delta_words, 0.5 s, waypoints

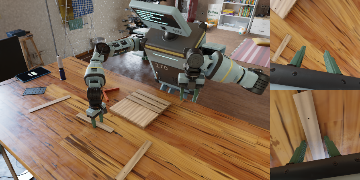R -213 805 925, 1 100 0, -55 0 -83, 50. L 258 550 816, 0 100 1, 99 0 -13, 50. Base. Camera 818, 0 53 85, 100 -1 0

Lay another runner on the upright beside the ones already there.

R up 11 close 50
